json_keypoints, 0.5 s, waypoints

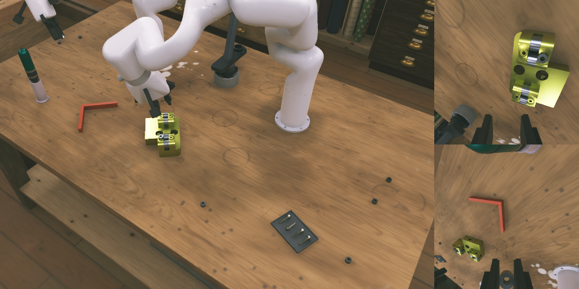R 398 -450 258, 4 48 -88, -69 -62 -37, 15. L 411 30 191, -45 3 -89, 66 -66 -36, 30. Camera 1063 694 947, -57 -39 -72, -57 82 1
{"right": {"points": [392.8, -507.7, 362.9, 410.1, -439.4, 264.2, 385.9, -461.2, 251.1]}, "left": {"points": [465.1, 26.4, 298.5, 428.0, 13.7, 182.3, 394.8, 46.9, 200.2]}}

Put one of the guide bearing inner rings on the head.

{"right": {"points": [374.6, -420.5, 355.4, 398.2, -329.0, 280.1, 376.4, -339.5, 265.7]}, "left": {"points": [471.7, 61.8, 298.2, 415.3, 15.3, 199.9, 377.0, 36.3, 224.7]}}
